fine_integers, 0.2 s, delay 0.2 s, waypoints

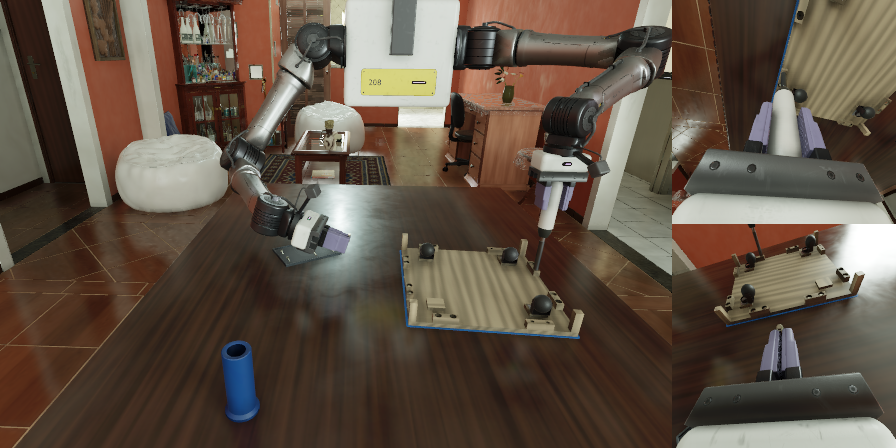R 485 -152 80, 17 94 -29, 98 -17 0, 2. L 488 280 181, 3 -1 -100, 0 -100 1, 30. Base. Camera 1295 -159 466, -92 -1 -39, -1 100 1
48534,-15181,8041,-15737,-13170,-11588,168,48797,28029,18091,31329,9,448,2974,0,0,0

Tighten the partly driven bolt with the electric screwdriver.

48528,-15163,8031,-15699,-13319,-11588,32,48705,28074,17894,31303,-31,499,110,0,-8,0
